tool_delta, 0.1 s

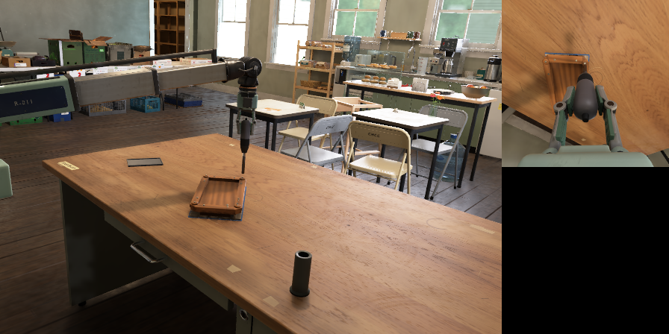R 1 346 1507, 0 100 -1, 100 0 4, 34. Base. Camera 578, 2 31 95, 100 -6 0

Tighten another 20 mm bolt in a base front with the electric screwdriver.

R463495492500500500490
